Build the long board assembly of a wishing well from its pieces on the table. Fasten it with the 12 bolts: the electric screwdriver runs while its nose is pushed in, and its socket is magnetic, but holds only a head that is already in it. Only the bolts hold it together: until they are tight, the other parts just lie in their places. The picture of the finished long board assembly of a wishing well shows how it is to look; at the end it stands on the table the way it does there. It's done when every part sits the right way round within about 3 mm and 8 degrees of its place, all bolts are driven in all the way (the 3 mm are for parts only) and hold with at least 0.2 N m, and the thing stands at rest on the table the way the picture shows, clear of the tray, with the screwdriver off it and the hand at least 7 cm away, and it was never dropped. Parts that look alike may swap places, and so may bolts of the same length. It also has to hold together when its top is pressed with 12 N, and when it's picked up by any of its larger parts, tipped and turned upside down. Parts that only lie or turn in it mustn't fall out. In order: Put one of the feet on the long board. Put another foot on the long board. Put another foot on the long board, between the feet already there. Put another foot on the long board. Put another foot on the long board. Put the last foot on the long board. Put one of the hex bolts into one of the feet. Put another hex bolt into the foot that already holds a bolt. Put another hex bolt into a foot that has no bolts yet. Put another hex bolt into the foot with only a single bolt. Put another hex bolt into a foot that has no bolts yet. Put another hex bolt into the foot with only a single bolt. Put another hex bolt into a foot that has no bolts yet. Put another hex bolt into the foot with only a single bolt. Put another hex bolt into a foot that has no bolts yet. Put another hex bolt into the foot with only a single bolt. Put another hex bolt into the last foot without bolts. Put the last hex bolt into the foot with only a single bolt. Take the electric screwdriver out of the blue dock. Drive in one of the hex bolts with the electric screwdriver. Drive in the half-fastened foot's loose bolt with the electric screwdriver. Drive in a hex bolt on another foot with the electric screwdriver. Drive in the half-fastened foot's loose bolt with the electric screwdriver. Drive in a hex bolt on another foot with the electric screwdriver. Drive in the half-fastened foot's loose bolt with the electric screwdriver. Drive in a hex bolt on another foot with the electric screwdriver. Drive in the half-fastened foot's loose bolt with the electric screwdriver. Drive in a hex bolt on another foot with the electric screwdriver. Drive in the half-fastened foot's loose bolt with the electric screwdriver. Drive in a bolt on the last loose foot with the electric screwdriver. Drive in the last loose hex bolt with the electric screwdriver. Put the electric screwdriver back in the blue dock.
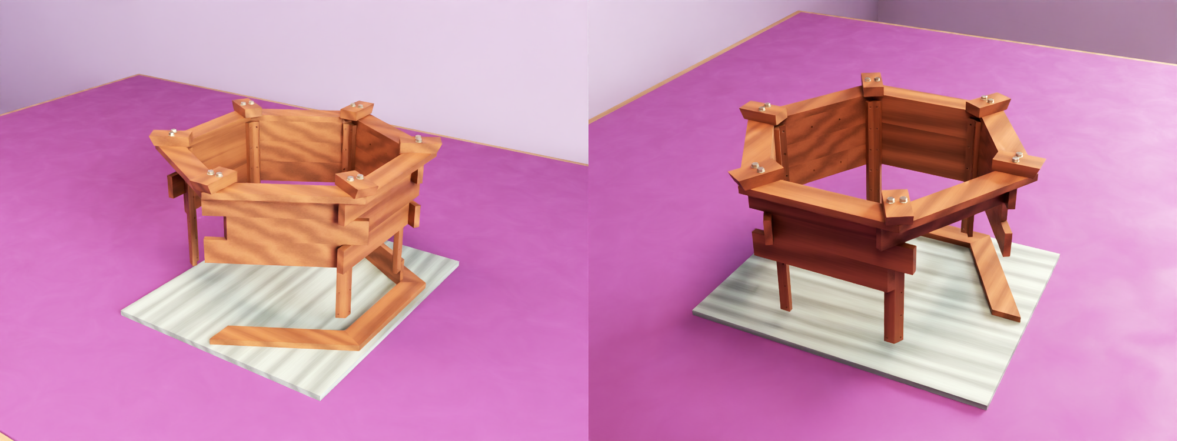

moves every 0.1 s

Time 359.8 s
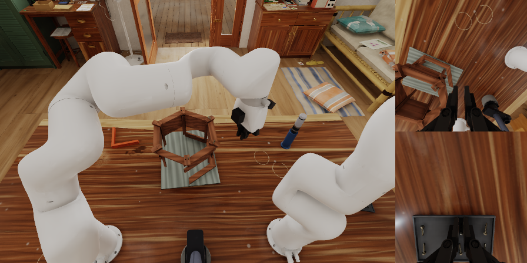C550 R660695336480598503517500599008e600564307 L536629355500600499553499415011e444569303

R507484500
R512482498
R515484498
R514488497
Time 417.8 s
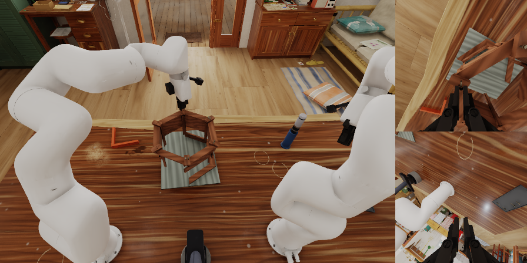C550 R630636353471580447584547525008e589561305 L479645409500600500554499416006e431569315

R539521492515485502500
R536523493514485501500
R534524493515485501500
R534526493515485502500
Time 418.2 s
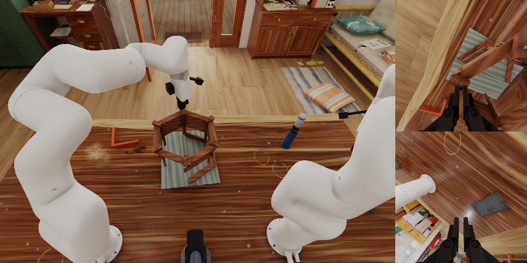C550 R645645350478588458574543551008e590561302 L479645409500600500554499416006e431569315

R534527494515485501500
R533530494515485501500
R531532494515486502500
R530533495515486502500
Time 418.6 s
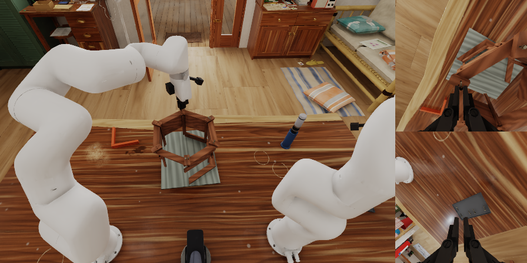C550 R659656348482595473560532573008e592561302 L479645409500600500554500416006e431569315

R528536494515485502500
R528535494515485501500
R526536495515486501500
R524538496515486502500
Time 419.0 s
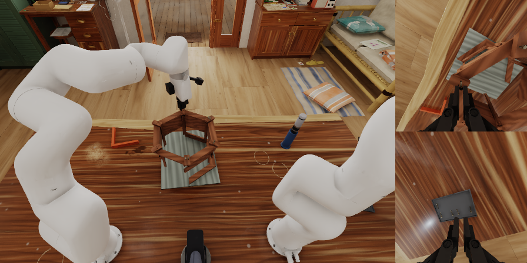C550 R670670346483598489542518589008e598563305 L479645409500600500554500416006e431569315

R522538496514487502500
R517534498513488501500
R513526499510491500500
R507517499506495500500
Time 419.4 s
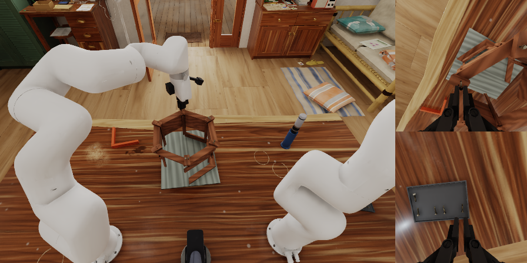C550 R678684344481598502526503597008e607567309 L479645409500600500554500416006e431569315

R503507501503497500500
hold
R500501500501500500500
hold
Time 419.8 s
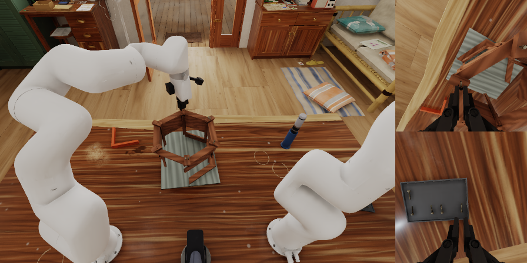C550 R679686344480598504523500597008e608568310 L479645409500600500554499416006e431569315

hold
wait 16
R498502501 L499501500
R496503501500499500500 L499502500
R491506502500498500500 L498503500
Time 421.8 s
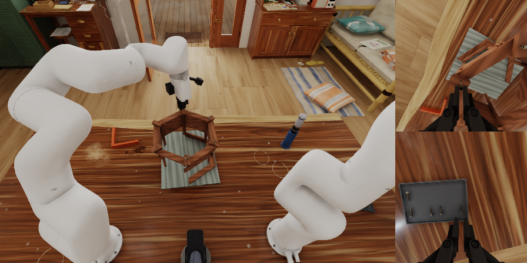C550 R678687344480598505523500597008e608568310 L479645409500600500554499416006e430569315

R487509502500497500500 L499503500
R483514503500496500500 L500503499
R483517502500496500500 L501503499e504500498
R489515502500497500500 L500503499
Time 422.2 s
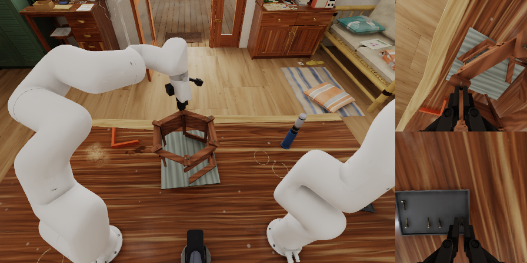C550 R672692345480598504518500598008e607568310 L479647409500600500554499416006e431569315

R495512501 L500503500
R499507501 L499503500
R500505500
L499504500
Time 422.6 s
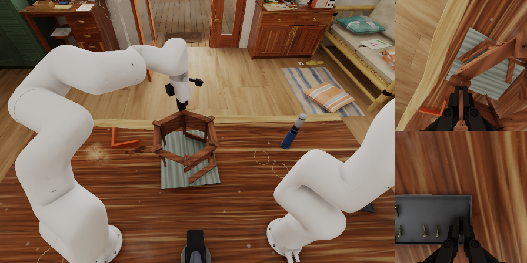C550 R671695345480598503517500598007e608569312 L479647409501600500554499416006e431569314

hold
R500501501500500500495
hold
hold
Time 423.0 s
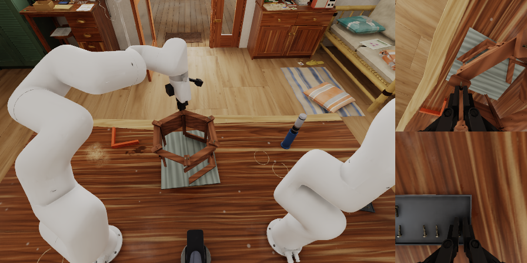C550 R671695345480598503517500598007e608569312 L479647409501600500554499416006e431568314

hold
hold
hold
R500501499
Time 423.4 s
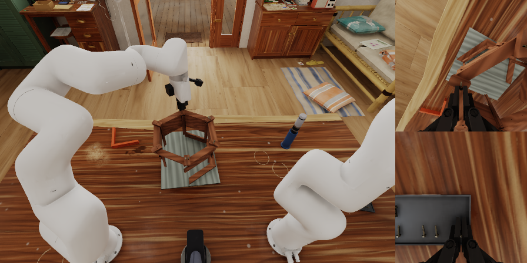C550 R671695346480598503517500599002e608569312 L479647409501600500554499416006e431568314

hold
hold
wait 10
L499502499
hold
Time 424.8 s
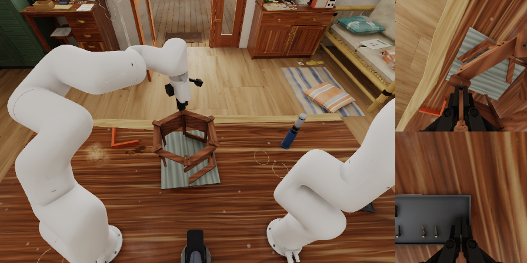C550 R671695346480598503517500599002e608569312 L479647408501600500554499416006e431568314

hold
hold
L500500500
L500501499
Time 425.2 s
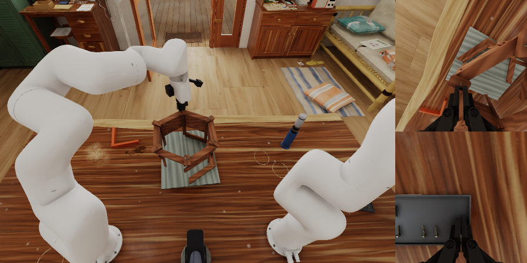C550 R671695346480598503517500599002e608569312 L479647408500600500554499416006e431568314

hold
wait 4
L499501500
hold
hold
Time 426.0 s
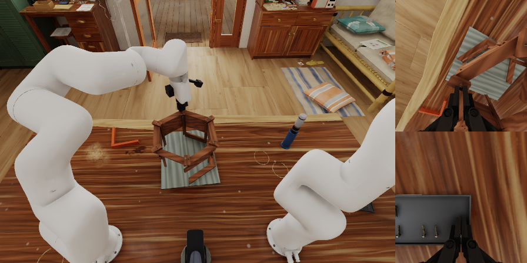C550 R671695346480598504517500599002e608569312 L479648408501600500554499416006e431568314

hold
hold
R500500499
R500496500
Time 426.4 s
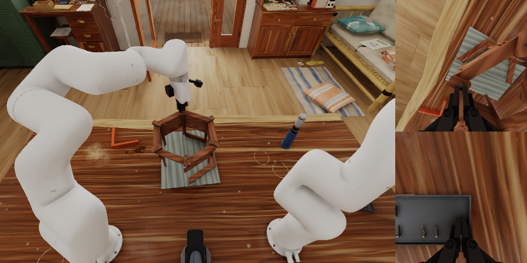C550 R671695345480598503517500599002e608569312 L479648408501600500554499416006e431568314

R501490500499500500500 L500502500
R501478501497502499500 L500504500
R500469501494506499500 L500505500
R498462500490511498500 L500504500
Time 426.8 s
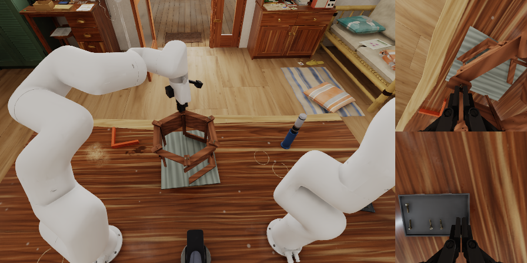C550 R671688346481598500521504598002e604566309 L479649408501600500554499416006e431569314

R496459499487514498500
R492457500486515497500
R488458501485515498500 L500501500500500500515
R483459503485515498500 L500501500500500500505
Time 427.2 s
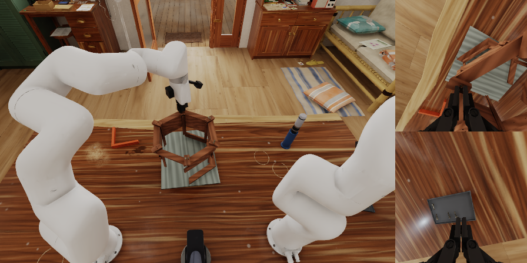C550 R668671346484598486540519589002e597563305 L479649409500600500554500416006e431569314

R481460503485515498500
R477461504485515498500
R474463506485515498500
R471466508485514498500
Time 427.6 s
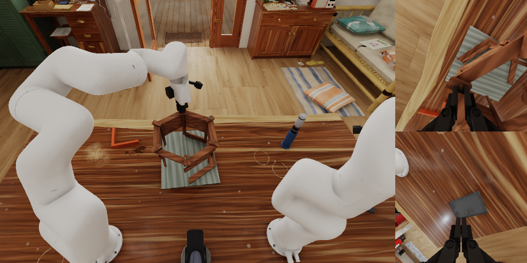C550 R659655347483594471559533573002e592561302 L479650408500600500554499416011e431569315

R469468509485515498500
R467472508485515498500
R464474508485515498500
R462477508485515499500
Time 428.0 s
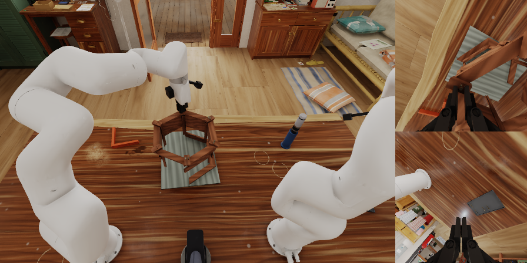C550 R646643350479588456574543552002e590561303 L479649408500600500554499416011e431569314

R462480509485515499500 L500499500
R459482510485515498500 L500496500
R458483510485515498500 L501490499
R458485509486515498500 L504480496
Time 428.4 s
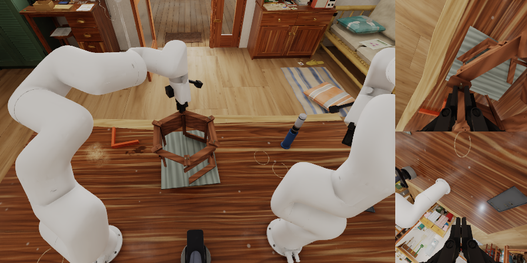C550 R630635354472579445584548525002e589561306 L479648408500600500554499416011e431568314

R458486508486515498500 L509471491
R456488509486515498500 L517467479
R456490510485516499500 L523468468
R456492509485516499500 L529472461
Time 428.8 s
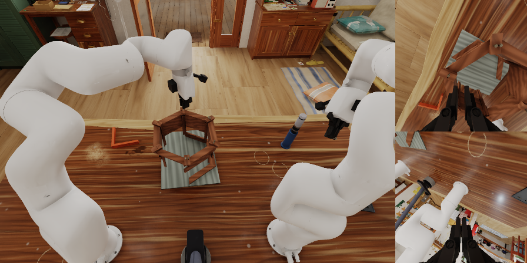C550 R612630357462568437588547498002e588562310 L485636400501600500554500416011e430566309

R456494509486515498500 L531476461
R454495510486515498500 L533480459
R455498509486515498500 L533483460
R455499508486516498500 L533485461
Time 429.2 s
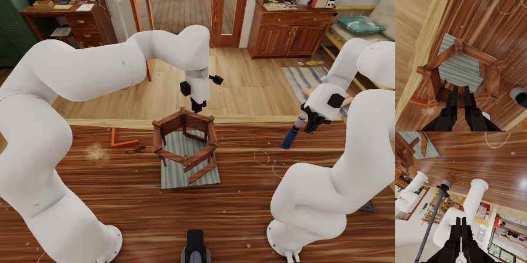C550 R594628361451557434587540470002e587563313 L498627384501600500554500416011e430563302

R455500507486516498500 L535486461
R456503507486516498500 L536489461
R455506506486516498500 L538491460
R455508505486516498500 L539495461
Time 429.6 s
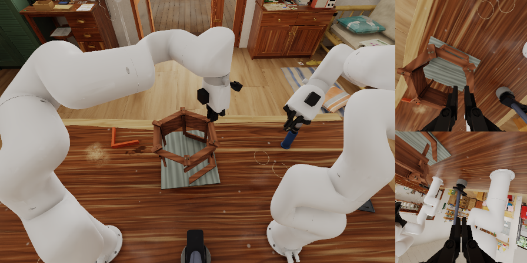C550 R576629364439546435579528446002e586563314 L513622368500600500554500416011e432563299

R456510504487516498500 L540499462
R457513503487516498500 L542504467
R457517501487516498500 L542509474
R461521498486516498500 L534515487
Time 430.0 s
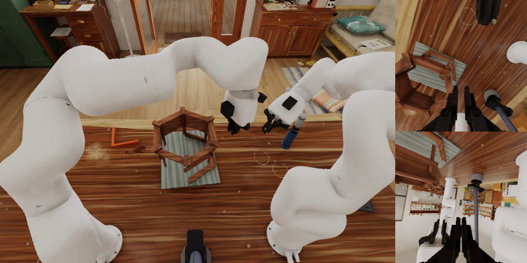C550 R558634365428536441566512426002e584563312 L530623354500600500554500416011e439566300

R466523496488515498500 L524516499
R474519492491511498500 L514512505
R479512490495506498500 L507509503
R487505492499503499500 L502503502
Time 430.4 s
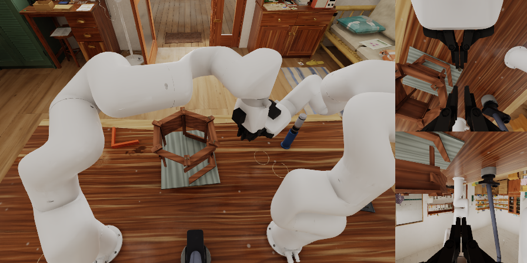C550 R547641362420531448555500416002e583562310 L537628355500600500554500416011e444569304

R492502494
hold
hold
hold
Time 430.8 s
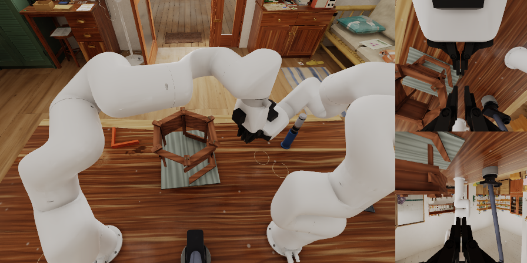C550 R545642360420531449554500416002e582561308 L537628355500600500554500416011e444569304

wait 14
L501501501
L501502502
L503506503
L505510504
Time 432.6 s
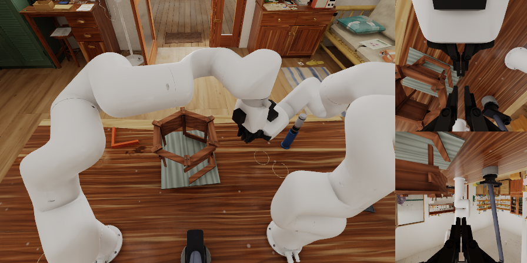C550 R545642360420531449554500416002e582561308 L538629355500600500554500416011e444569304

L505512504
L503511502
L501506501
L500505500
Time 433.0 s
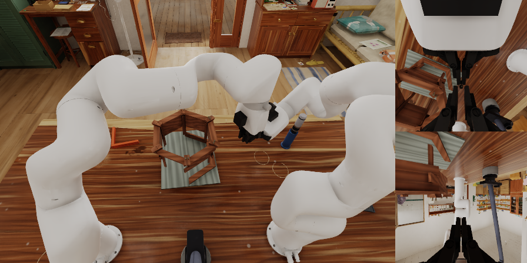C550 R545642360420531449554500416002e582561308 L539634357500600500554500416011e446570305

L499503500
hold
hold
L500500500500500500489
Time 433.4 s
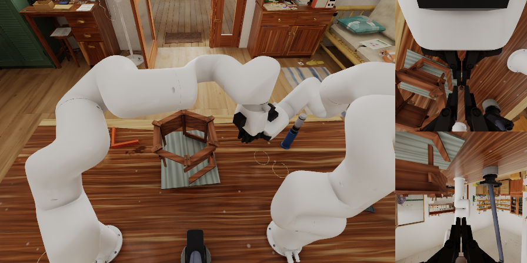C550 R545642360420531449554500416002e582561308 L539634357500600500554500416011e445570305

hold
hold
hold
hold
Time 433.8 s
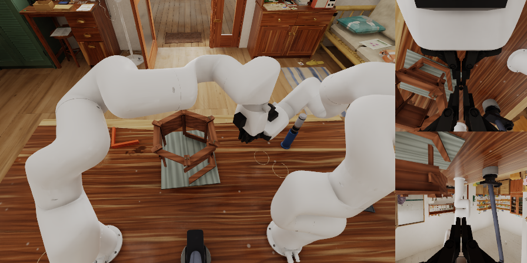C550 R545642360420531449554500416002e582561308 L539634356500600500554500416006e445570305

hold
hold
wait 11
R500500500500500500514
R500500500500500500503
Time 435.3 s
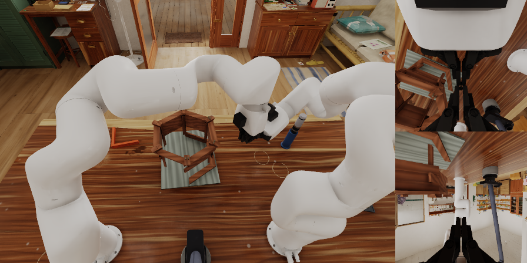C550 R545642360420531449554500416002e582561308 L539634356500600500554499416006e445570305

hold
R503500501 L498498498
R508501504 L493496496
R518501510500501498500 L480490496500501500500
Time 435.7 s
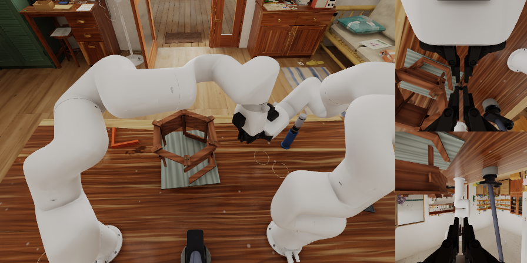C550 R546642361420531449554500416008e582561309 L537634356500600500554500416006e444569304

R527502513501502496500 L467487500500502500500
R537505509502504491500 L458486511
R544512500502507485500 L453490522499502500500
R548515493502508482500 L453494533499502501500
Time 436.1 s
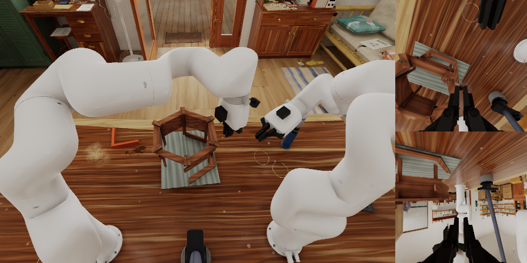C550 R560644364422542454549495413008e584561308 L522629360501600500551500414006e434564299

R549518488502508481500 L455496539499503500500
R547520484503508481500 L459499541499503500500
R546520481503508481500 L459501542500502500500
R545522479503508481500 L460503544500502501500
